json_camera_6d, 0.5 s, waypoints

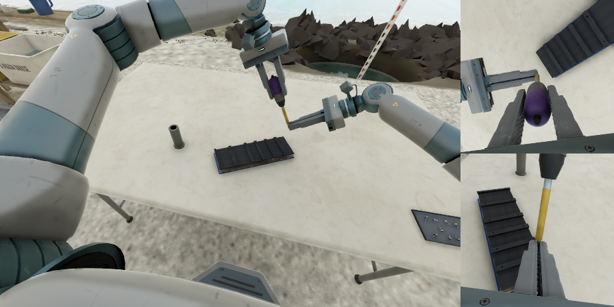R 236 -106 678, -79 23 57, 23 -75 62, 2. L 159 -203 589, 45 65 61, -86 14 49, 33. Base. Head 14 50. Camera 1333, 0 -64 -77
{"right": {"position": [0.236, -0.106, 0.678], "rotation": [-0.568, -0.624, -0.537, 0.230, -0.747, 0.624], "gripper": 0.002}, "left": {"position": [0.159, -0.203, 0.589], "rotation": [-0.234, 0.746, -0.624, -0.862, 0.137, 0.487], "gripper": 0.033}, "base": [0.000, 0.000, 0.000], "head": [0.245, 0.873]}

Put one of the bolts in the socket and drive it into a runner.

{"right": {"position": [0.233, -0.110, 0.674], "rotation": [-0.562, -0.623, -0.544, 0.229, -0.750, 0.621], "gripper": 0.017}, "left": {"position": [0.161, -0.201, 0.590], "rotation": [-0.235, 0.745, -0.624, -0.859, 0.142, 0.492], "gripper": 0.000}, "base": [0.000, 0.000, 0.000], "head": [0.242, 0.874]}
